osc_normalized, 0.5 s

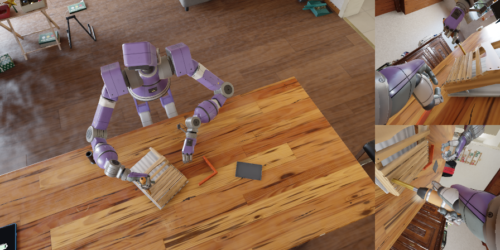R 642 -200 960, 92 15 -37, -18 98 -6, 0, tips 66 96 78, 21 32 75, 5 28 62, -11 28 52. L 499 41 866, 39 -22 -89, -77 45 -45, 2, tips 18 -34 106, 18 -60 108, 7 -43 74, -10 -40 66. Base. Camera 1224 -98 2397, -52 12 -84, 34 94 -7

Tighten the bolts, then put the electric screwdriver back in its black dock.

[0.000, 0.000, 0.000, 0.000, 0.000, 0.000, 1.00, 0.000, 0.000, 0.000, 0.000, 0.000, 0.000, 0.000, 0.000, 0.000, 0.000, 0.000, 0.000, 0.000, 0.000, 0.000, 0.000, 0.000, 0.000, 0.96, 0.000, 0.000, 0.000, 0.000, 0.000, 0.000, 0.000, 0.000, 0.000, 0.000, 0.000, 0.000, 0.000, 0.000, 0.000]
